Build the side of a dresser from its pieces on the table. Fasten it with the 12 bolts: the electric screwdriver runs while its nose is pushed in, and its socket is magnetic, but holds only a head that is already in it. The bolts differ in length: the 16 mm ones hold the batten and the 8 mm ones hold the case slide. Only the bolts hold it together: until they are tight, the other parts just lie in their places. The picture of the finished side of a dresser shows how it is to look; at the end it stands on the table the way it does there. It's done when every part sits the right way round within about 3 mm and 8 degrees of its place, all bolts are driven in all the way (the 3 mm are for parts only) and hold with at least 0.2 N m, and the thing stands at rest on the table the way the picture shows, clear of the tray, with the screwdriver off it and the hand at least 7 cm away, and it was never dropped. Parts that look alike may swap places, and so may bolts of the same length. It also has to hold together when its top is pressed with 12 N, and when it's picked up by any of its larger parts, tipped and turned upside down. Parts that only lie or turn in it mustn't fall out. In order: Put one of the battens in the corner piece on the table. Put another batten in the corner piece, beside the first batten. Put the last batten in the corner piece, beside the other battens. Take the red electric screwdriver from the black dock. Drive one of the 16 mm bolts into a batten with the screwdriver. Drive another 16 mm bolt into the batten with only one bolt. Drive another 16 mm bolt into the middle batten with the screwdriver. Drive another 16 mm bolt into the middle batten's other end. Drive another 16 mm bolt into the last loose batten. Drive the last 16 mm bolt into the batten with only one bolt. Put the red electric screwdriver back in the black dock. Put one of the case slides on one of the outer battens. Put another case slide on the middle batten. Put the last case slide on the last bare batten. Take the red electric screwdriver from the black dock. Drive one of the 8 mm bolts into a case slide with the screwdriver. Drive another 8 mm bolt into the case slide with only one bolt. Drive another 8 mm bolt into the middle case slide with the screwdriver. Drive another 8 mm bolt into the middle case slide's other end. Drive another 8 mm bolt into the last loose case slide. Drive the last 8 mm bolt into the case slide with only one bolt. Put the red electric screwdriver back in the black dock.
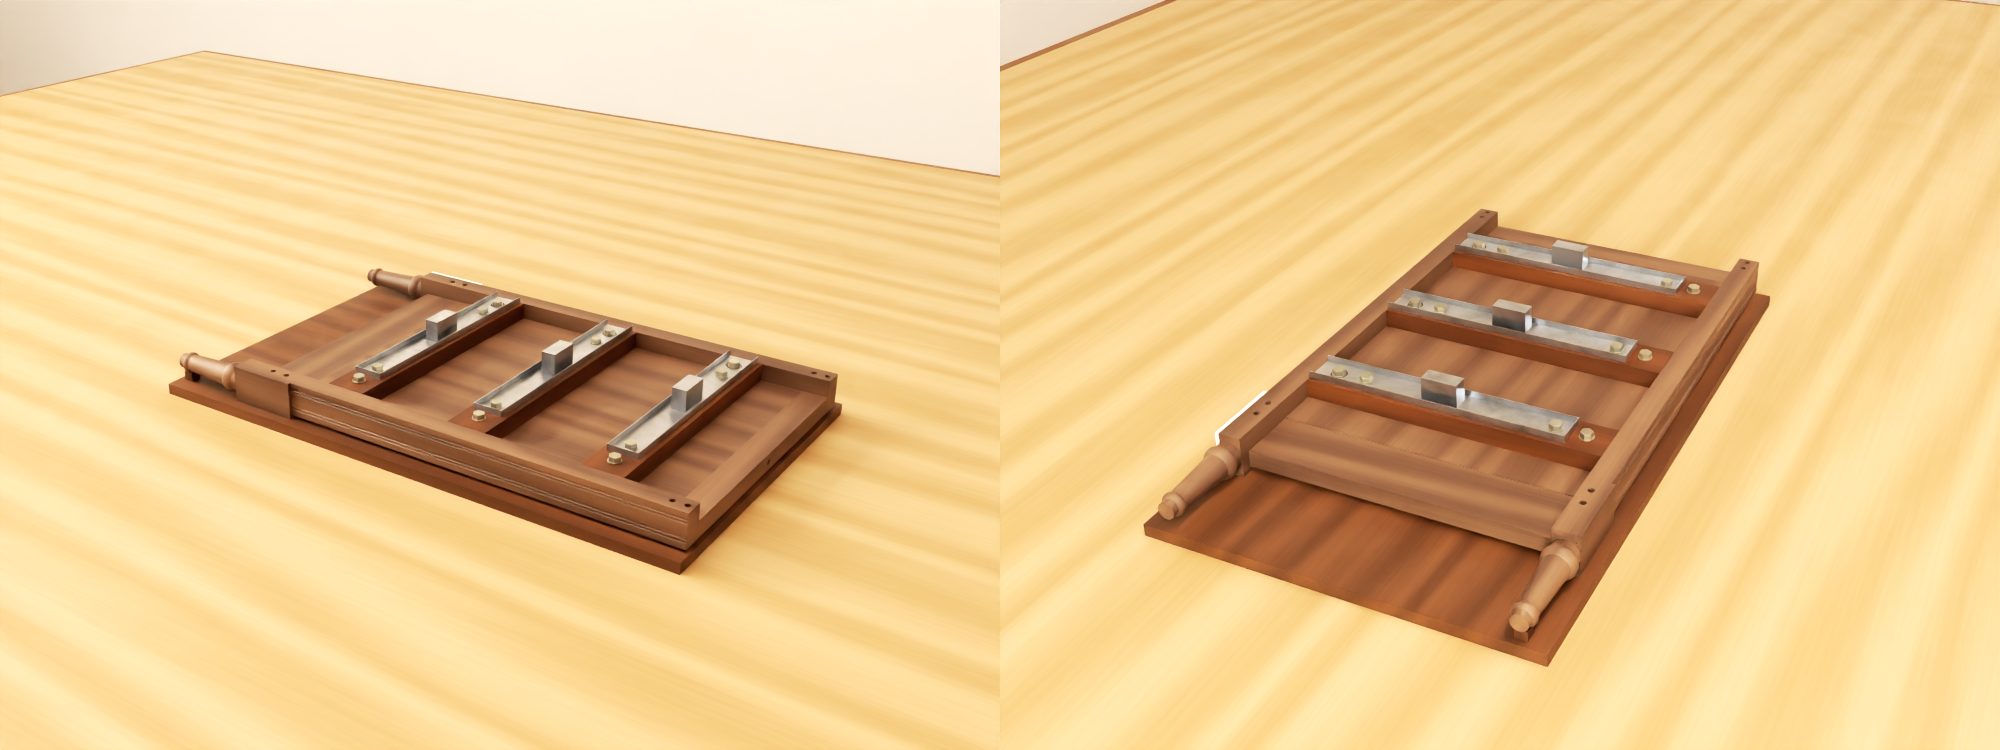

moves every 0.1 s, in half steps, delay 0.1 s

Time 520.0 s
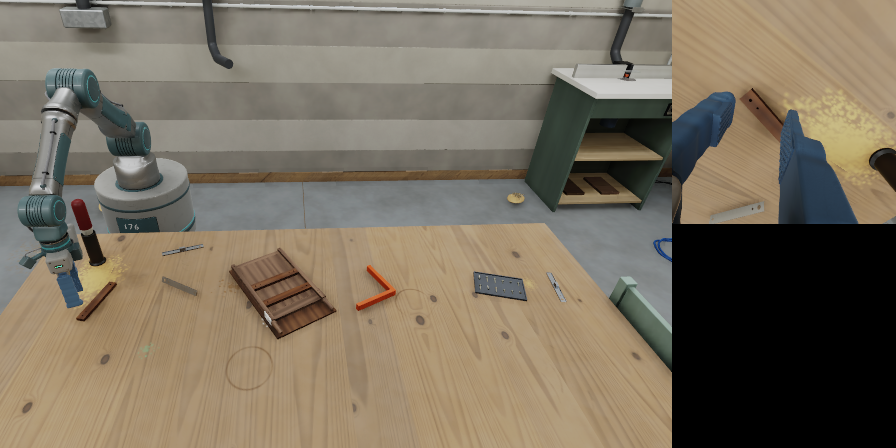C534 R330713466501600500458501591052e322601549

hold
hold
hold
hold
hold
hold
hold
hold
hold
hold
hold
R499496502
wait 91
R502496505502508501500
R507490510504524500500
R510488513509540500500
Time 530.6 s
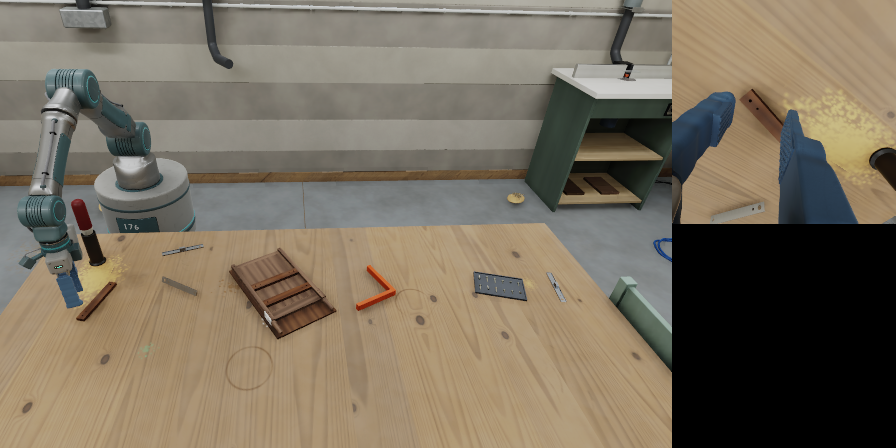C534 R331712466501600501462500592052e322601549

R511488515513550500500
R513492518514556502500
R514494521514556503500
R514494523514556503500
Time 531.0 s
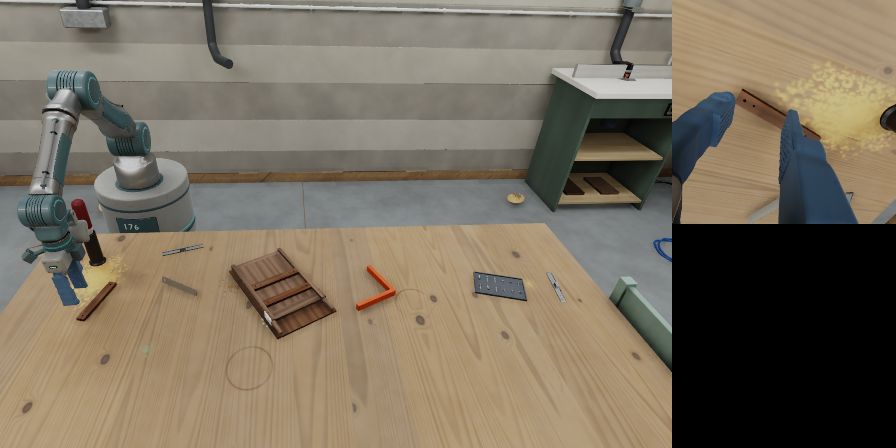C534 R333711469502600508493492599052e323602548

R515494522514556506500
R515494522515556506500
R516496523516554506500
R517496524516554509500
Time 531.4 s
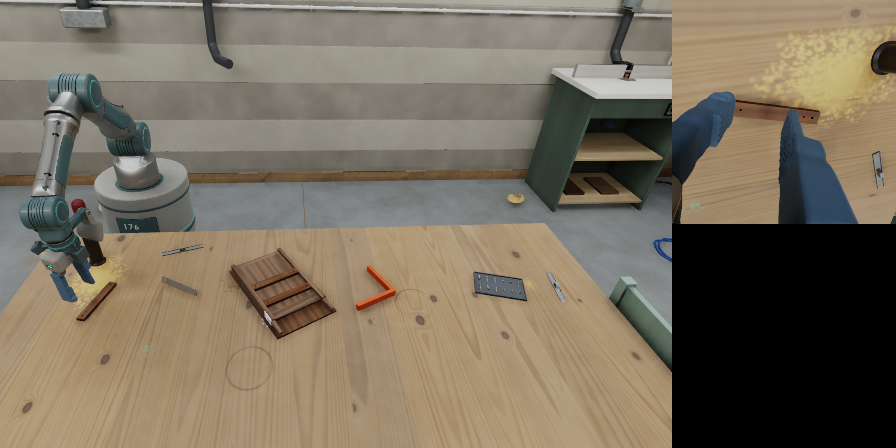C534 R336710474504598518538482591052e324604546

R517496523516554510500
R518496522516554511500
R517496523517554513500
R517496522518554514500
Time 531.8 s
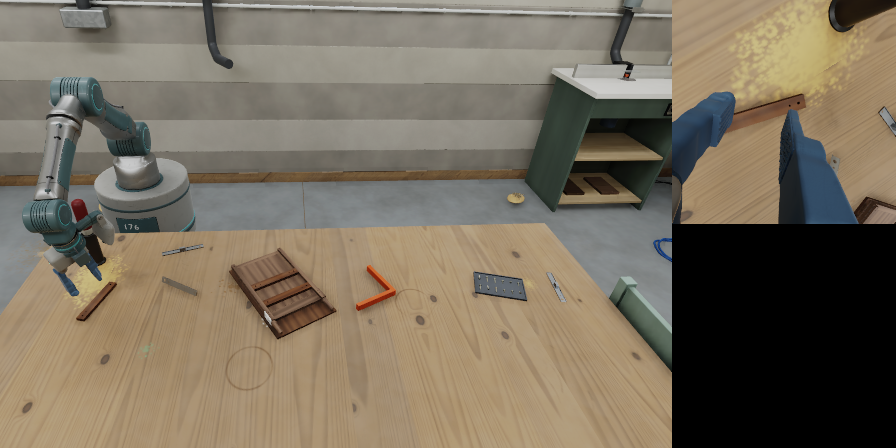C534 R340710478505596527568477570052e325606545

R517496520516552515500
R515498521517552517500
R514498520516552519500
R515500520517552519500
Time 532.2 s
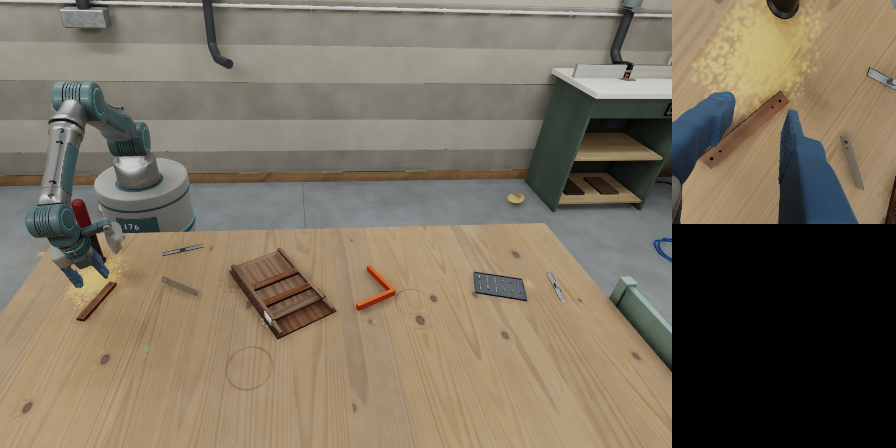C534 R344709482507592538593481531052e327609543

R515500518519550519500
R513502515518548521500
R510504513516544520500
R508504512512534516500
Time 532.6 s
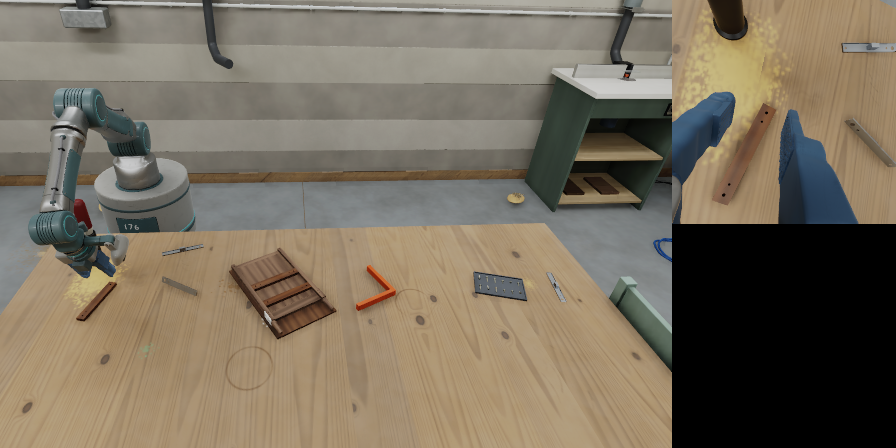C534 R346710485508589546600492498052e328612541

R505502508
R501498504502504502500
hold
hold
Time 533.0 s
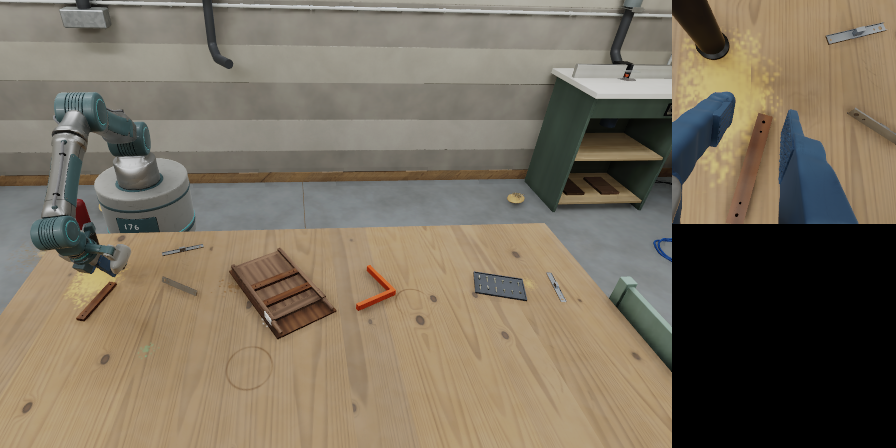C534 R347711486509586549598500482052e328614539

R500498502
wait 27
R498500502
R497516505
R495538505498500500500
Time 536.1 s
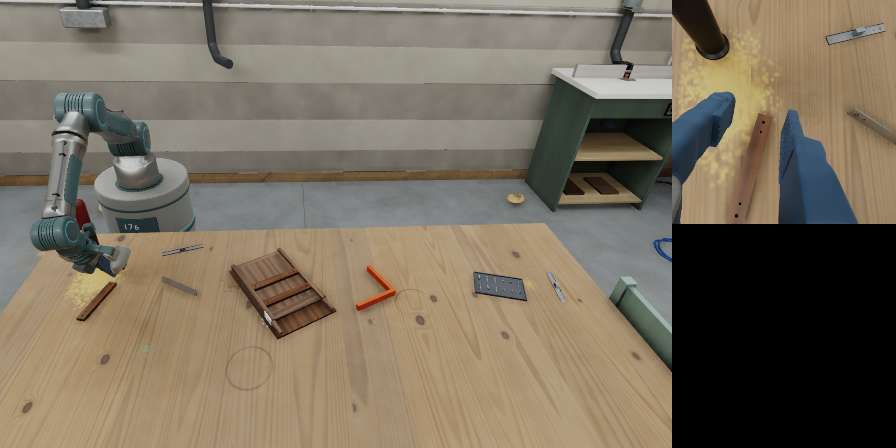C534 R347712487509586549598500482052e328614539

R495546505
R494540503
R496526501
R494518503
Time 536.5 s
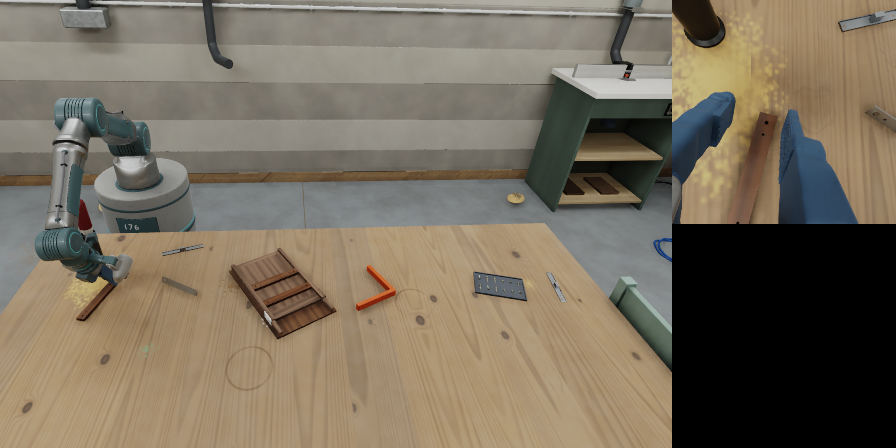C534 R346720487509587549598500482052e328617537

R492508503
R491502504
R483498505500490500500
R473498507500480500500
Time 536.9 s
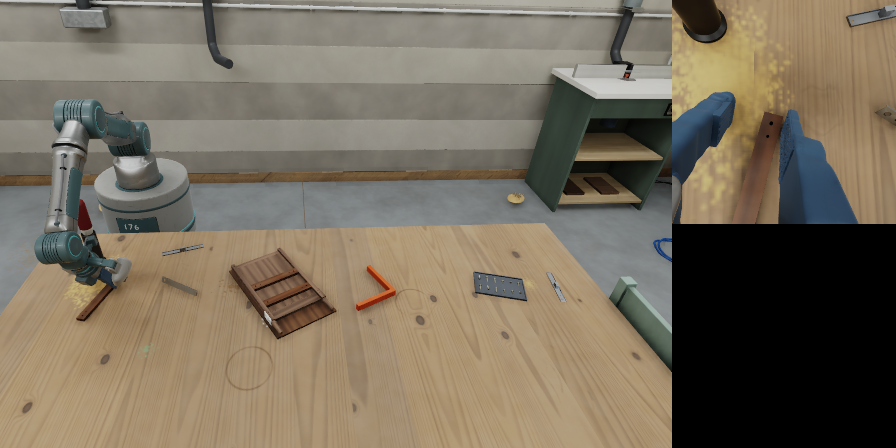C534 R345722487509587549598500483052e327618537

R465498507500474500500
R462498506500472500500
R462498504500470500500
R464498504500470500500
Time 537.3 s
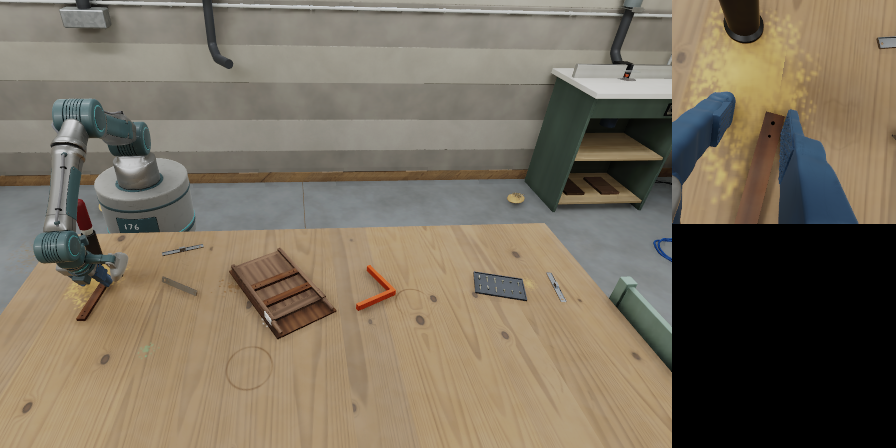C534 R337722488498587550600499505052e327617537

R464498502500472500500
R464498500500472502500
R464498498500472502500
R464498496500472500500
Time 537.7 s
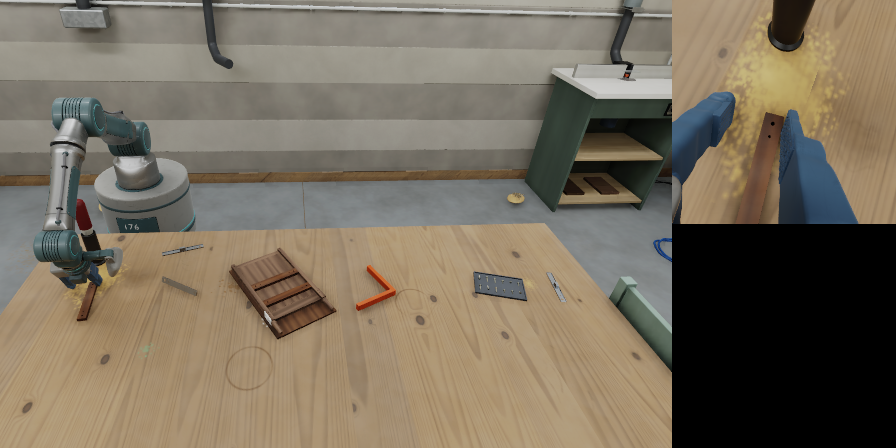C534 R331722488489587548597499523052e327617537

R464500495500472500500
R465500493499470502500
R465502491499470502500
R466500487499472502500
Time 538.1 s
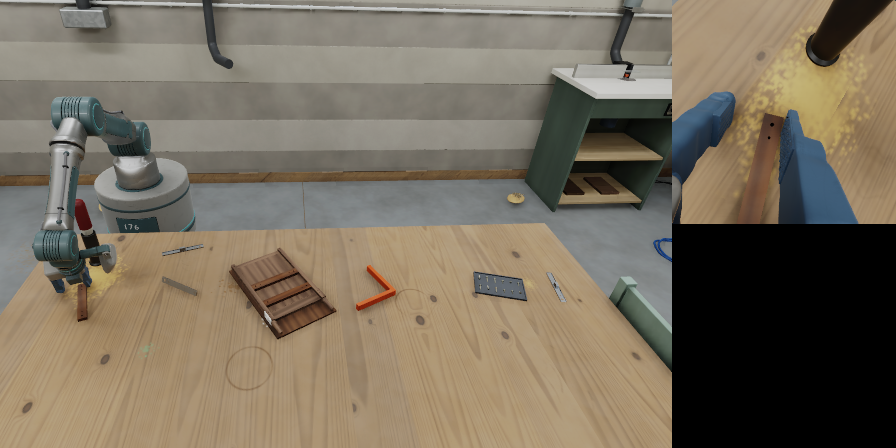C534 R323722486479587545590499543052e326616538

R467498485500472500500
R470498485500472500500
R470498483499472502500
R471498482499472502500
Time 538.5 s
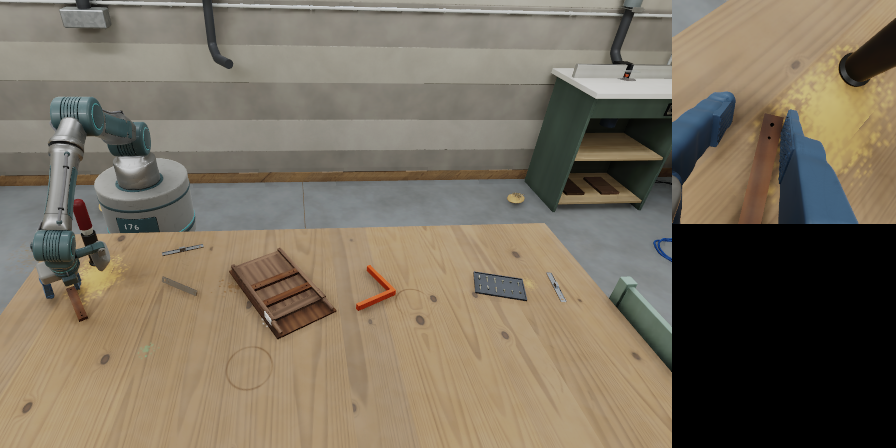C534 R317722483471587540580499560052e326616538

R472496480499470502500
R473498479499472501500
R484498490499480501500
R496494501
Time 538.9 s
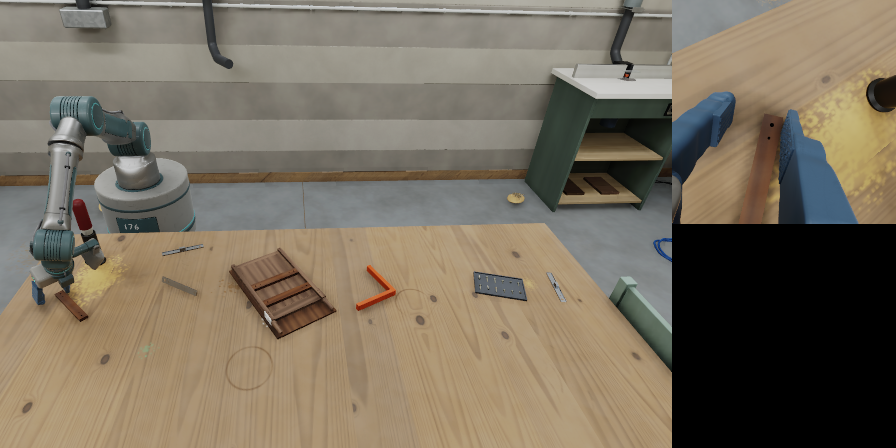C534 R311722479463587533565499576052e326616538

R505482509
R508470509
R508450509
R505436509
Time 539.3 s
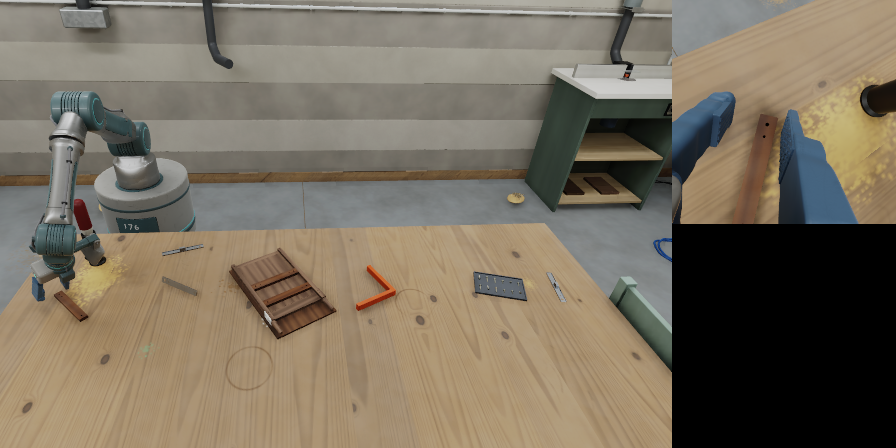C534 R312718480462587532564500576052e326613540

R504450507
R501478504
hold
hold
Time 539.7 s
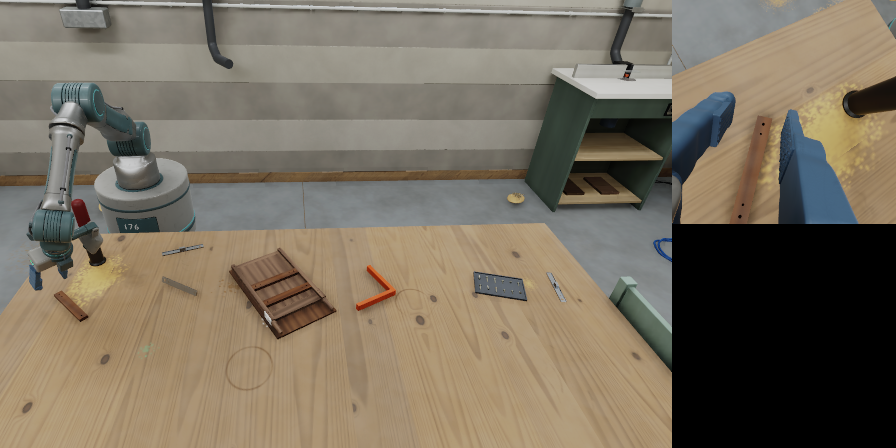C534 R313710481462587532564500576052e326608543

hold
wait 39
R501496502500504497500
R503488500501516492500
R503484497498528486488
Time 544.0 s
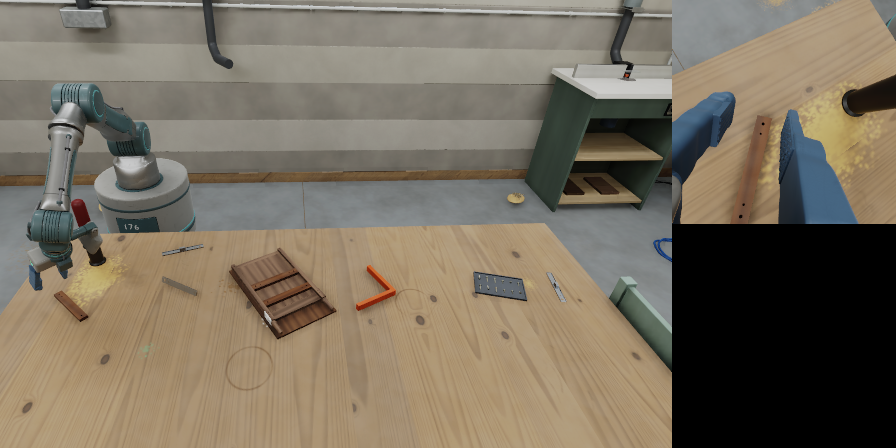C534 R313710480466588534568498573052e325609542

R506484497498540480500
R510488496499548479500
R510490495501552477500
R509490494501552478500
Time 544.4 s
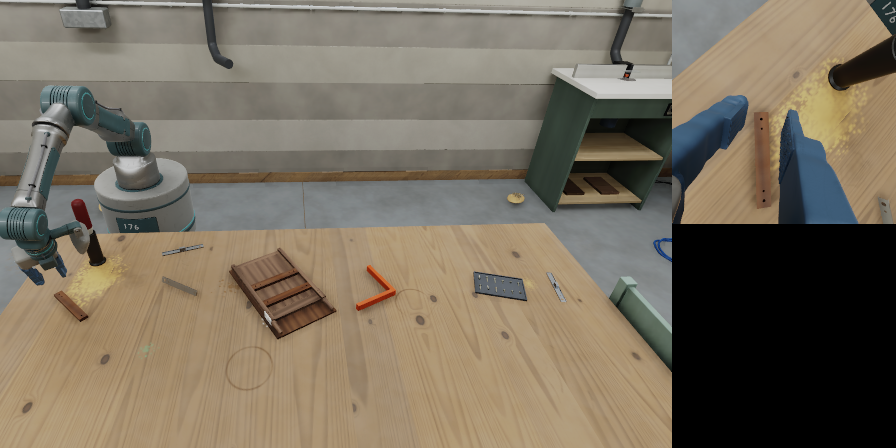C534 R315708479487591540585489552040e320610541

R509490494501554479500
R511492492504554479500
R512494492506554481500
R511494491506552481500
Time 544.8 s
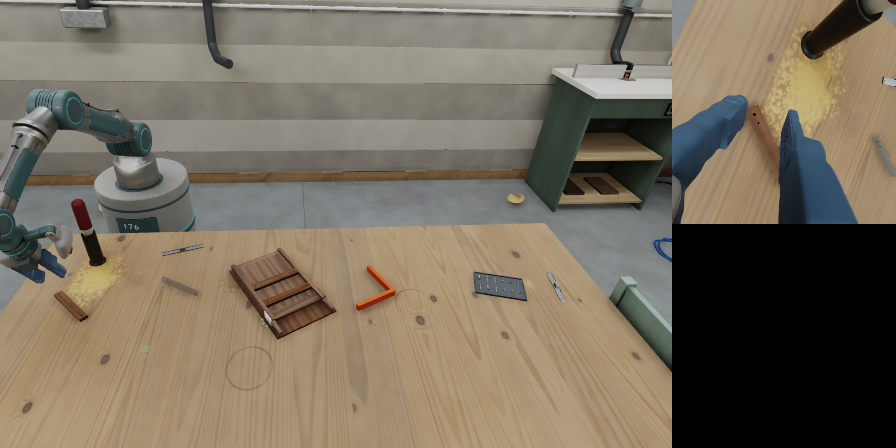C534 R317706477520589541596473511040e310613539

R510492490506552481500
R510494489506554483500
R509494488509554482500
R510494488510554484500
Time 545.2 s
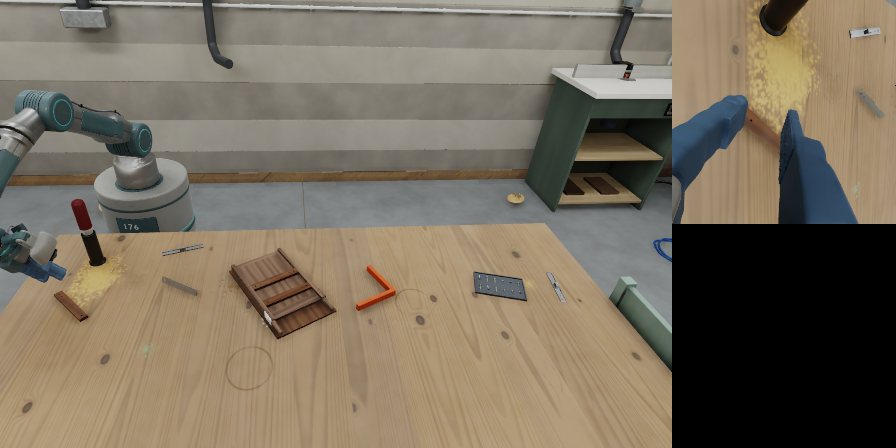C534 R319705475543584534590463477040e304614539

R509494487512552484500
R510494488513552483500
R509494487512552484500
R510494487512552482500
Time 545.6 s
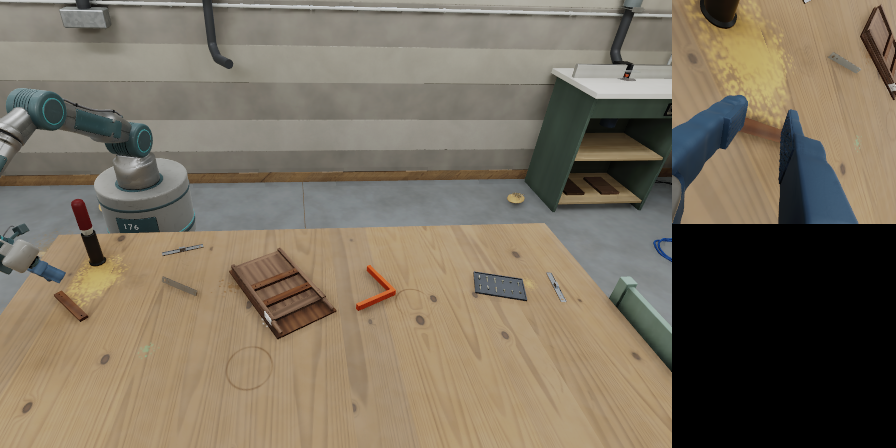C534 R321705471565574519566457438040e297612541

R509494487514552482500
R508498486516552484500
R505496486515550484500
R507496486517550483500
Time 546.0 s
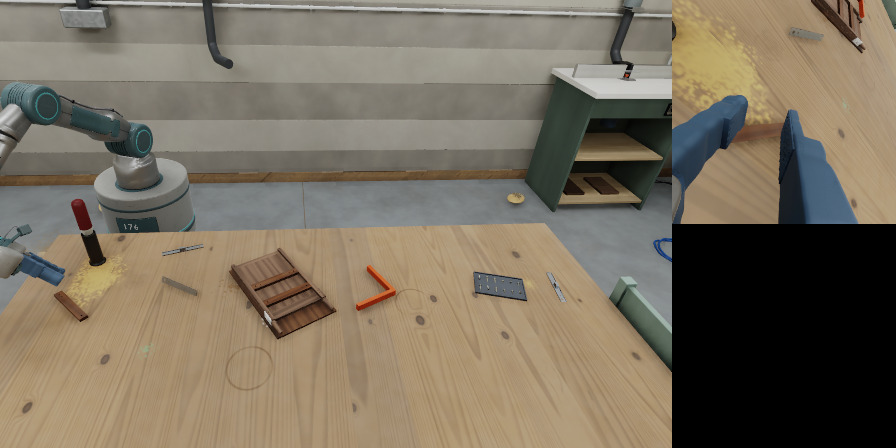C534 R322704468576565502537459417040e294610544

R505496486517550483500
R507498485518550481500
R507498485517550480500
R504500487519550480500
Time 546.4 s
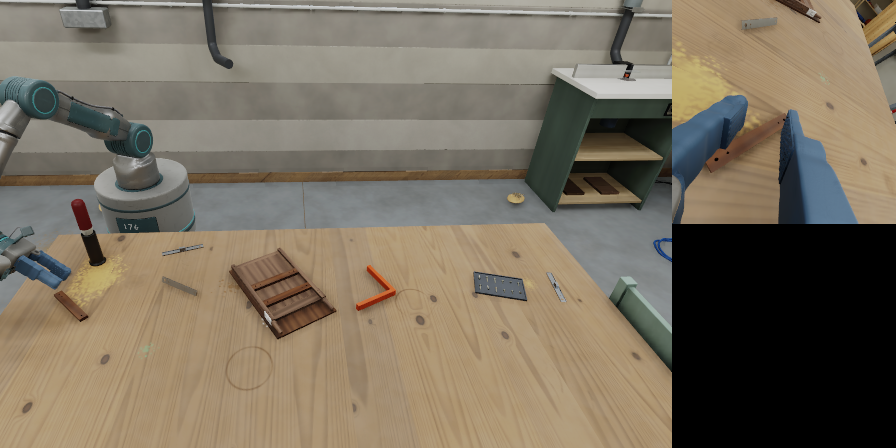C534 R323704464581554478494470405040e291607547

R502500488518548481500
R501500488517548479500
R501500488518548478500
R501504488517546479500
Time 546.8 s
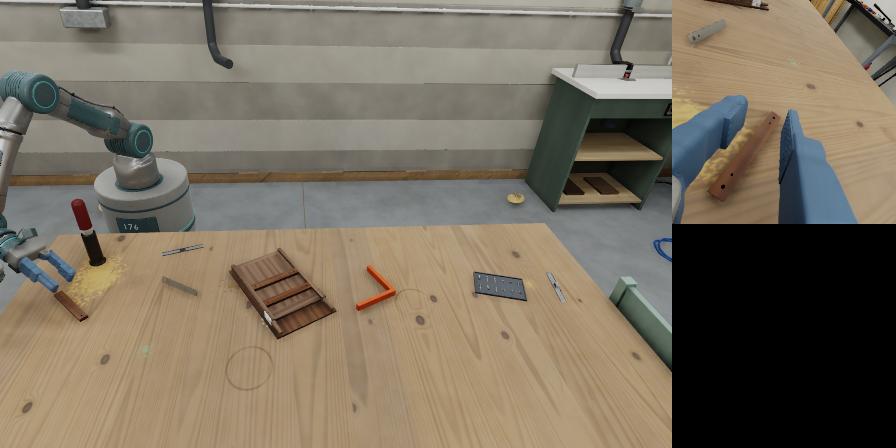C534 R323705461578547459461484409040e291604549

R503506487515540483500
R502506489511530485500
R502504495507516492500
hold
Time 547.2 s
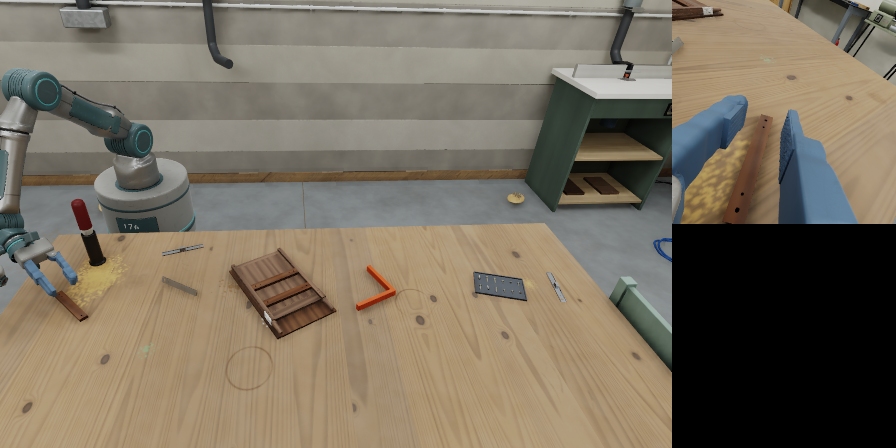C534 R323707459571543444438500422040e293603550

hold
hold
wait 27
R501498502500500500494
R504512502
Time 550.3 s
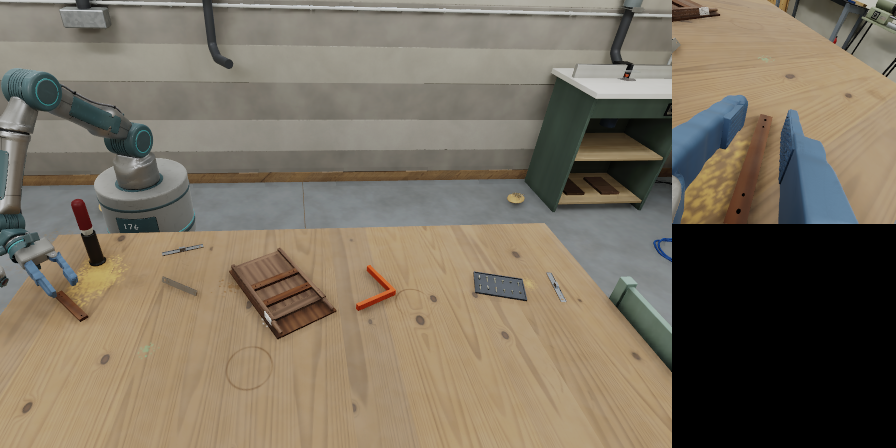C534 R323707459571543444438500422040e293603550

R507532505
R508544507
R507540505
R507530505
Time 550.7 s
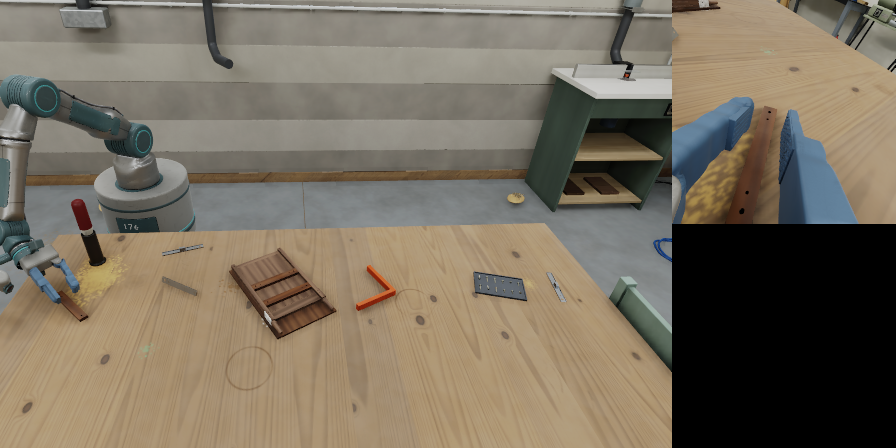C534 R324714459571543444438500422034e293606547

R508522504
R505518503
R504514502498500501500
R503508503
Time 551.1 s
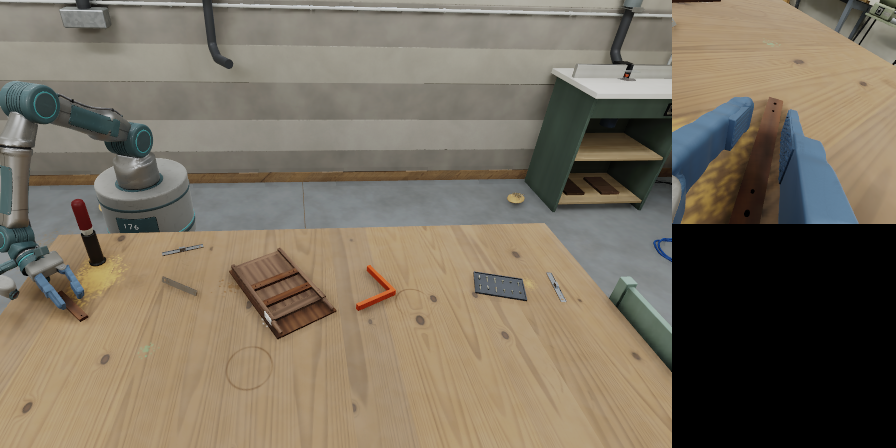C534 R325719460571543444438500422034e292610544

R502504503
hold
R501500502
hold
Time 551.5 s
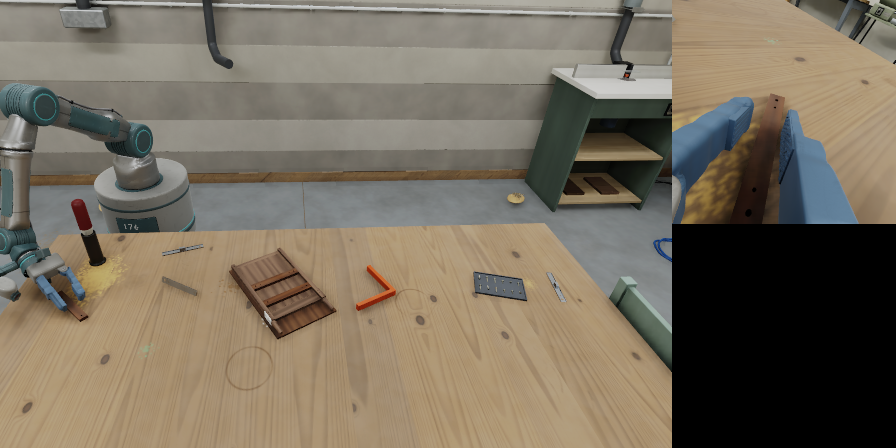C534 R325720460571543444438500422034e292611543

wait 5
R501498502
R501500502
hold
R501500502
R501502502
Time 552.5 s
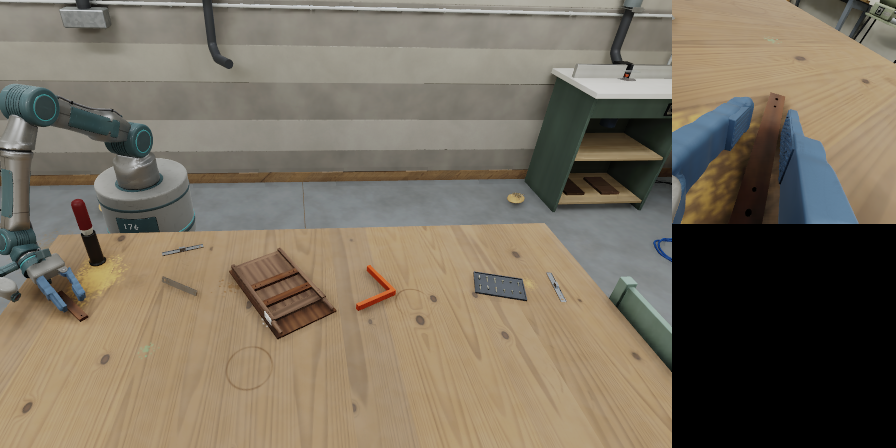C534 R325721460571543444438500422034e292611543

hold
R501502502
hold
R503500500
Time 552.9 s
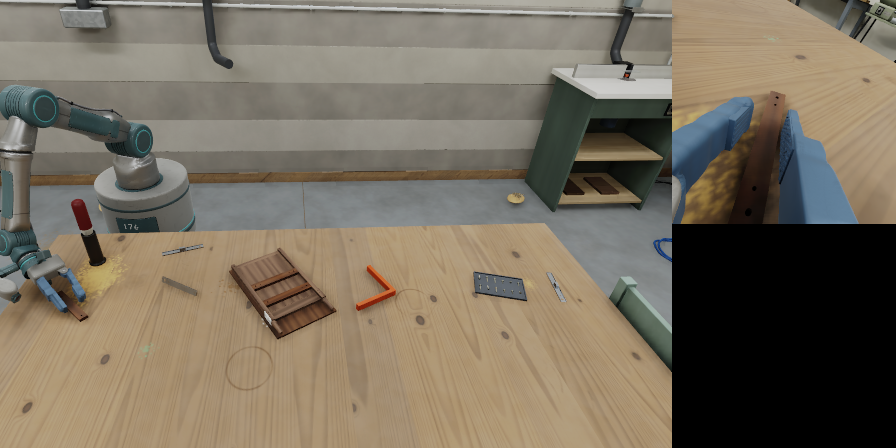C534 R325722460571543444438500422034e292612543

R503500500
R501502502
hold
R501498502
hold
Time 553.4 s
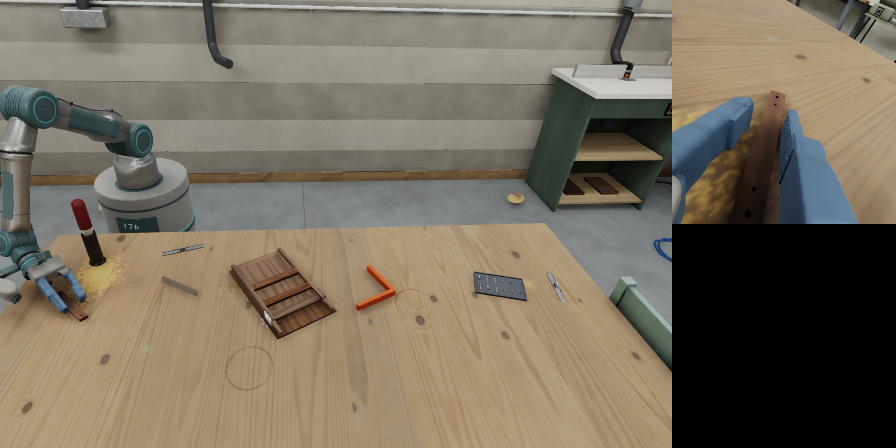C534 R325722460571543444438500422034e292612543

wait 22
R501498502500500500491
R501496502
hold
hold
R502496503500500500491
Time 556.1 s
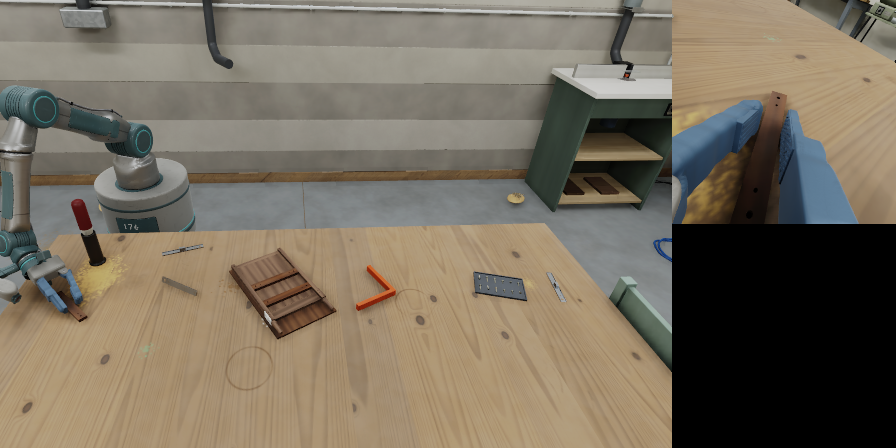C534 R325722459571543444438500422024e292612543

hold
hold
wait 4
R502494503
R502488503
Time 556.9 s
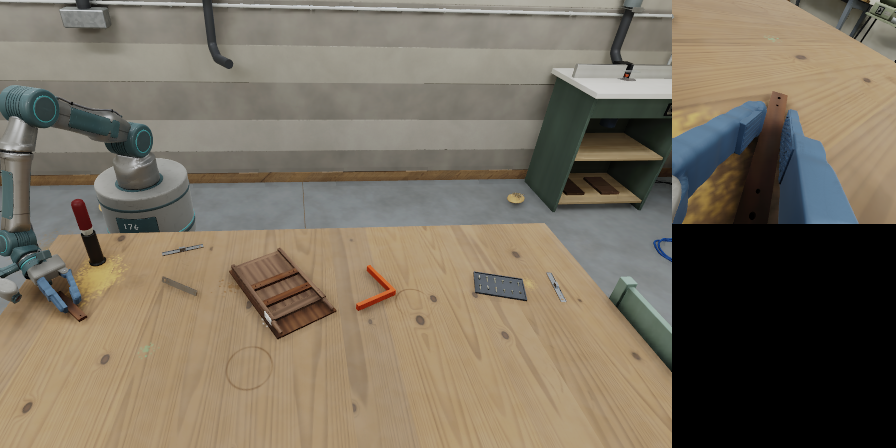C534 R325722460571543444438500422020e292612543

R501482502
R500478503
R500472503
R501468502
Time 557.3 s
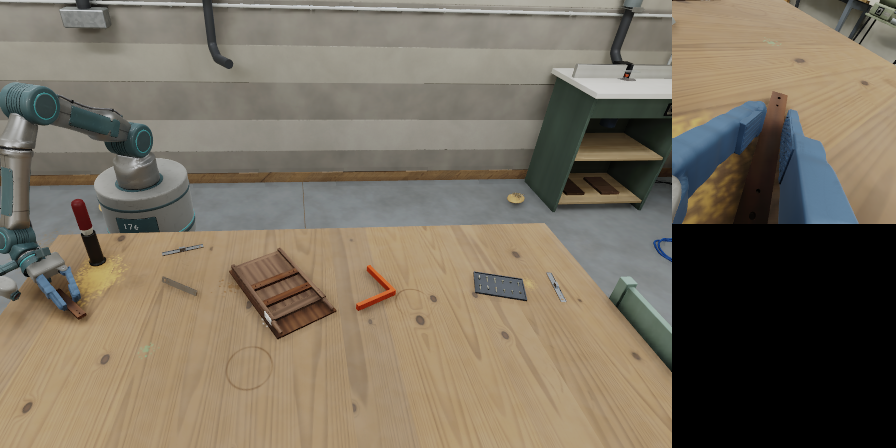C534 R325718460571543444438500422020e293609545

R501476502
hold
hold
hold
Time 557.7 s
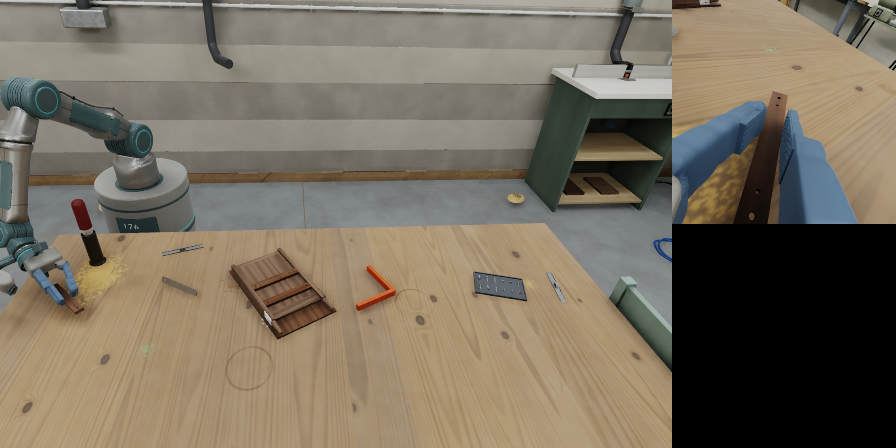C534 R325715460571543444438500422020e293607546

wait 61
R501494502
R504478502
R507458505
R516438508500496500500
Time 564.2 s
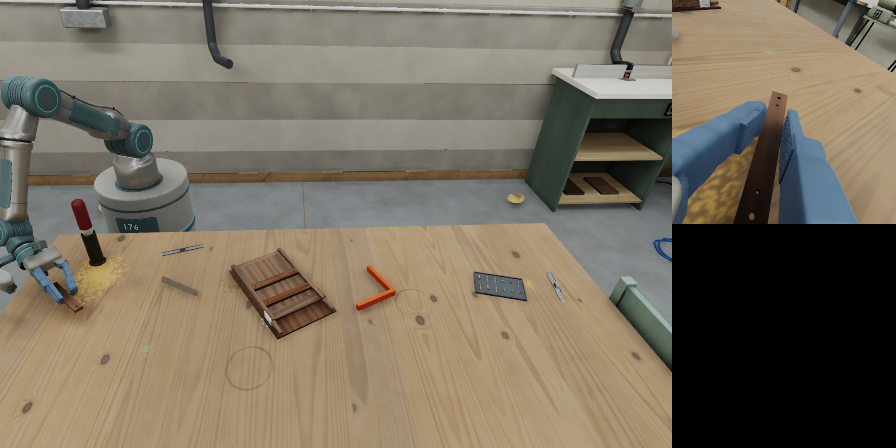C534 R325711460571543444438500422020e294605548

R529424510499490498500
R549416517498482497500
R568418524498478497500
R582426531496474498500
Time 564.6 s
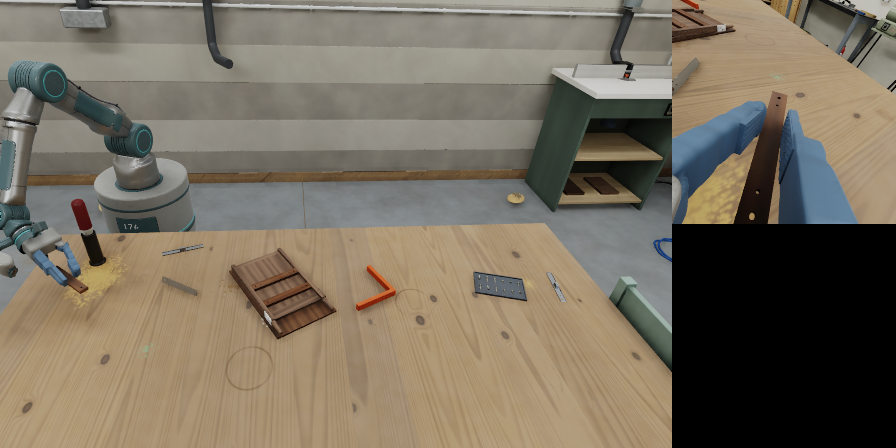C534 R333697462576541449445500417020e297598554

R589438536496472498500
R596448539498472496500
R600454539498472496500
R603460540499472498500
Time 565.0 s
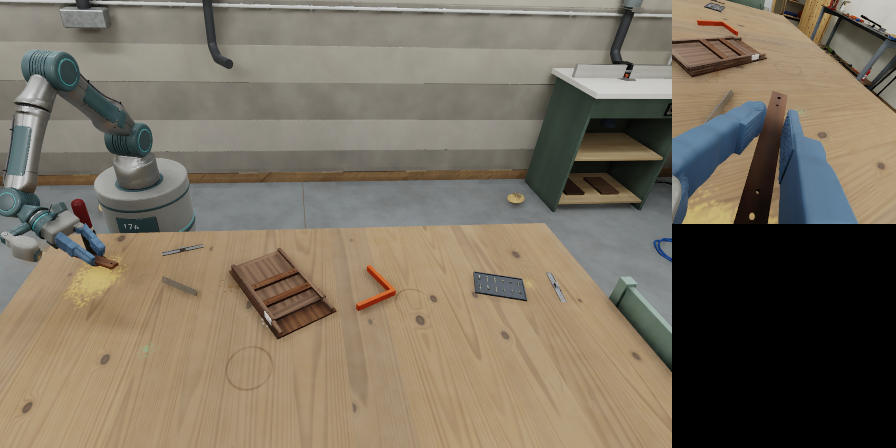C534 R354684470586539466464499407020e307591559

R601466540499472498500
R602474543499474498500
R603480543500474498500
R604486543500474498500
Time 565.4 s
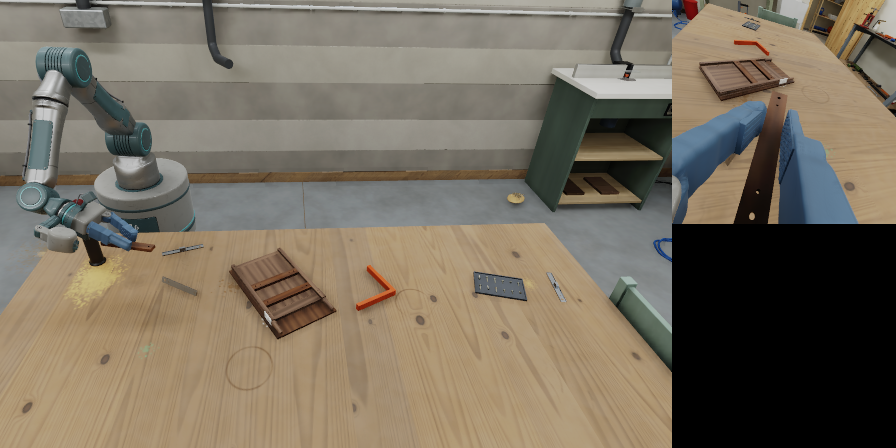C534 R373679478590539481480499402020e314590560

R603492543500472498500
R603496544500474498500
R604496543500474500500
R604500544500474500500
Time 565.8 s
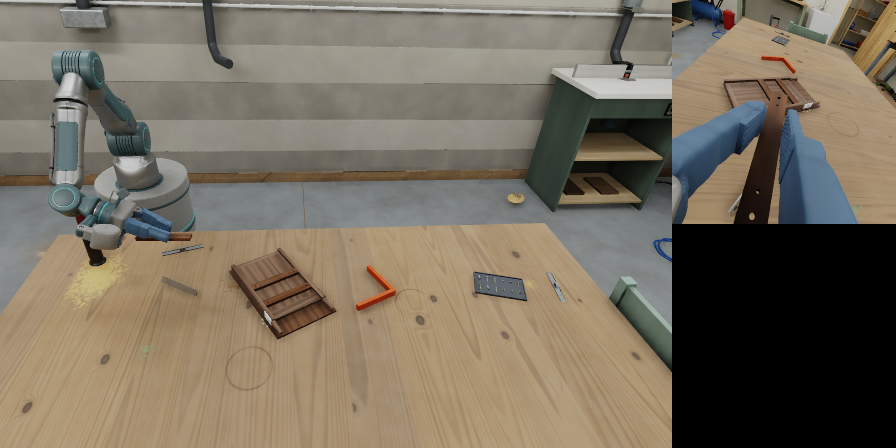C534 R395678486593538499499499400020e323591559

R604504543500474500500
R602512542500474500500
R601518542500474500500
R598524541500474502500
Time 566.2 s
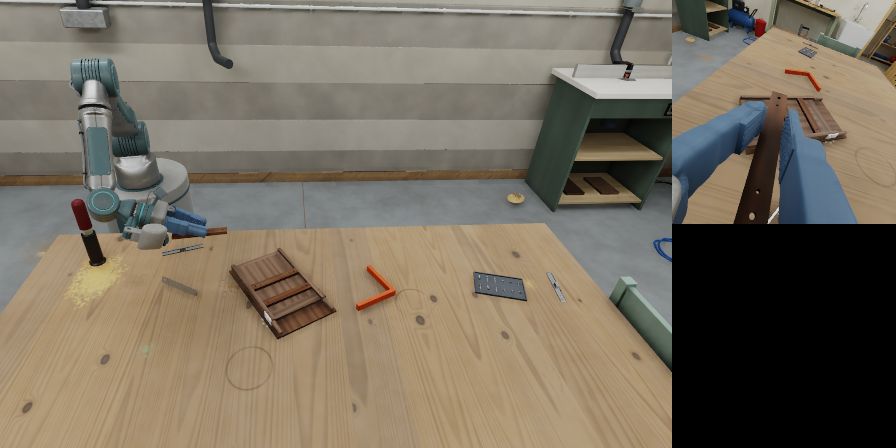C534 R420680496590539519521499402020e338598555

R595530539500474502500
R593534537499476502500
R591540537499476502500
R586546538499474502500
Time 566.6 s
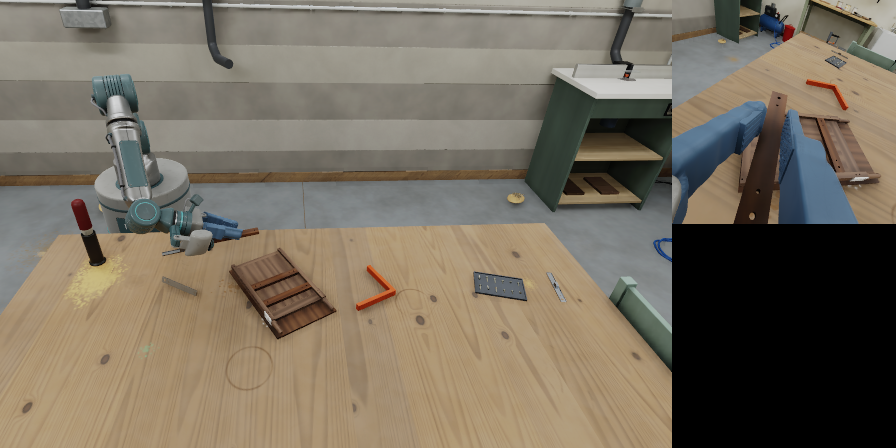C534 R441688504584541536539500408020e351608551

R579554534499474502500
R564564529499478502500
R546568523498482504500
R527560517499490502500
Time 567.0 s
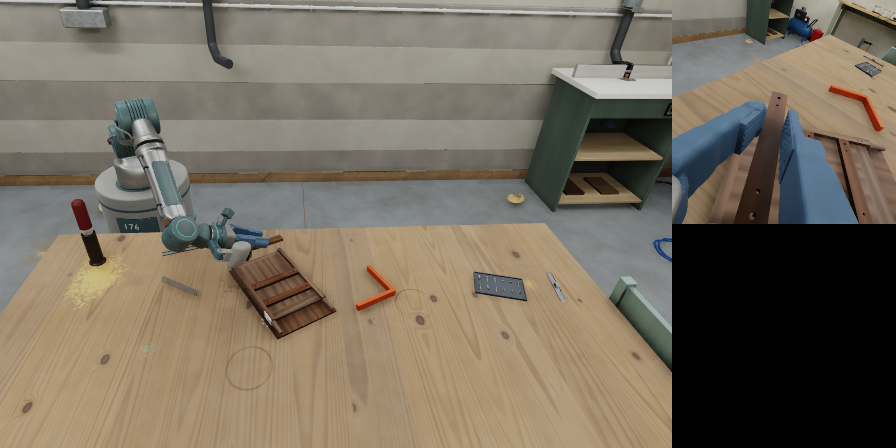C534 R455702510575543550555500416020e363624547

R513548509500496500500
R505538503
R502528501
R499514502
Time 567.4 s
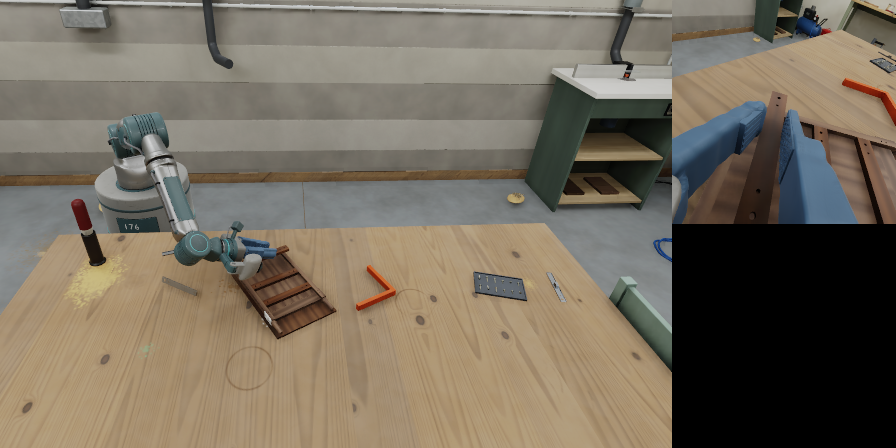C534 R458711511574543551556500417020e366631545

hold
hold
hold
R499496502
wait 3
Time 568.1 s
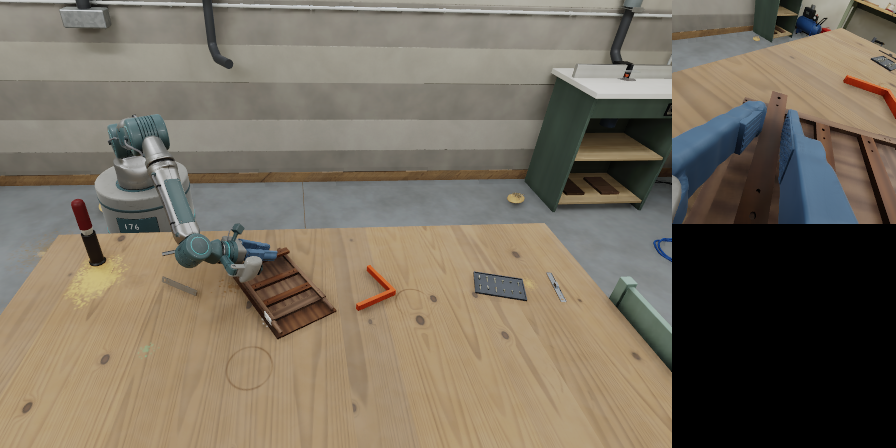C534 R458711511574543551556500417020e366631545

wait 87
R496498499497500501500
R486506493495500504500
R480512487494502505500
R485514490497502505500
R494512498497500505500
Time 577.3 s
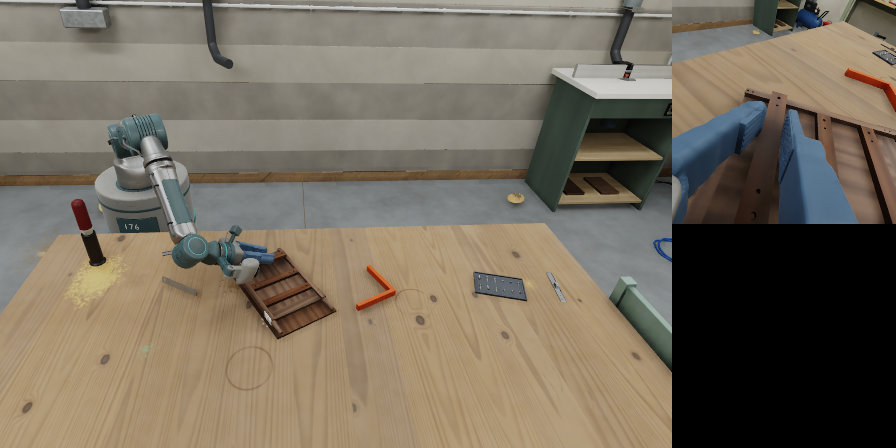C534 R455714509574547549556500417020e365631544

R499508504
R499504504
R501502506
R502500504
